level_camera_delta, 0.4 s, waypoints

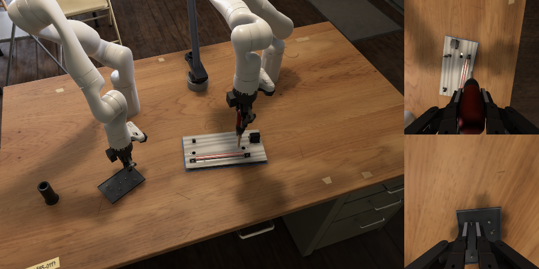R -275 1058 722, 0 100 0, 63 0 -78, 12. L 129 844 762, 1 100 0, 32 0 -95, 32. Camera 1109, 0 77 63, 100 0 0

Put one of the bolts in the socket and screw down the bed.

R500521502500490500500 L500499500500500500468
